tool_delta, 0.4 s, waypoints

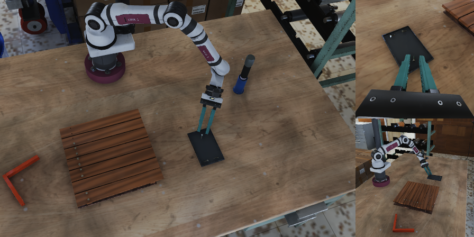R 199 1178 681, -20 63 -75, -97 0 26, 21. Camera 1210, 7 85 52, 100 -8 0

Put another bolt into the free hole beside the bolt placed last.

R499499509502500499488
